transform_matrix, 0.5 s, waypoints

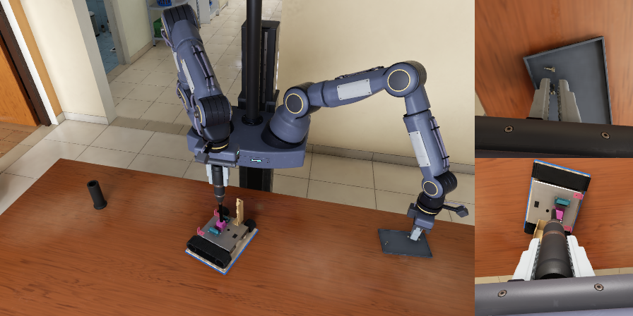R 470 12 270, 0 0 -100, 0 -100 0, 32. L 321 615 26, 0 0 -100, 97 -24 0, 9. Base. Camera 1143 244 915, -76 -20 -62, -24 97 -1
right matrix: 1.000 0.001 0.003 0.470 0.001 -1.000 0.003 0.012 0.003 -0.003 -1.000 0.270; gripper: 0.032
left matrix: 0.236 0.972 -0.001 0.321 0.972 -0.236 0.002 0.615 0.002 -0.002 -1.000 0.026; gripper: 0.009
base: 0.000 0.000 0.000

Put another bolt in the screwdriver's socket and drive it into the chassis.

right matrix: 1.000 0.001 0.003 0.470 0.001 -1.000 0.003 0.011 0.003 -0.003 -1.000 0.271; gripper: 0.000
left matrix: 0.242 0.970 -0.005 0.321 0.970 -0.242 -0.004 0.615 -0.005 -0.004 -1.000 0.016
